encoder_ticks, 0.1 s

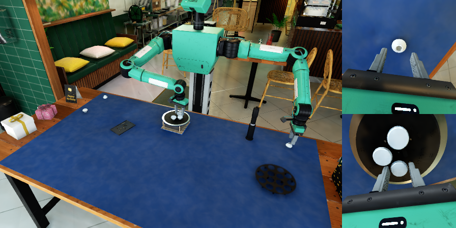R joints 75 17 -101 110 -105 81 106, 412 15 91, -7 -2 -100, -18 -98 4, 42. L joints 92 95 -124 85 -87 58 -90, 363 729 53, 0 0 -100, -98 -18 0, 52. Torso joints 671. Base. Camera 1598 478 915, -76 -34 -55, -40 91 0
2904,2239,894,3298,856,2972,3253,42,3091,3125,640,3014,1059,2705,1023,52,671,0,0,2048

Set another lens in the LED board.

2903,2240,893,3298,856,2971,3253,2,3091,3125,640,3014,1059,2705,1023,52,671,0,0,2048
